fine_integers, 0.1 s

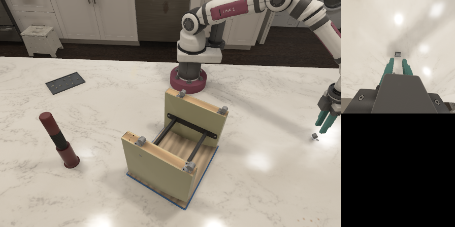R 315 453 66, 0 17 -98, -100 3 0, 23. Camera 796 -96 610, -69 2 -72, -1 100 4
31474,45278,6602,-20940,21663,1861,2327

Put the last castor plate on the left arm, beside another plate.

31575,45277,5402,-20938,21665,1863,2326
